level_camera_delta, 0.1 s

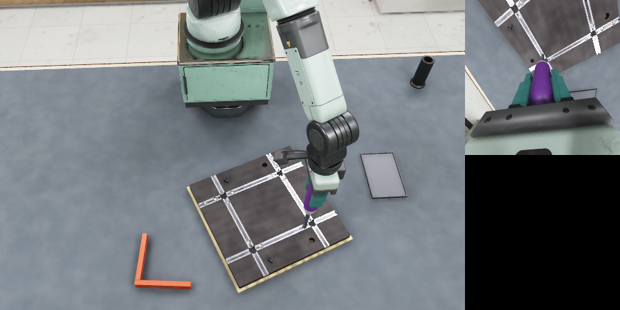R 185 889 532, 0 100 0, -9 0 100, 34. Camera 1071, 0 81 58, 100 0 0

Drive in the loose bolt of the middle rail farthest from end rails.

R500503500500500500490
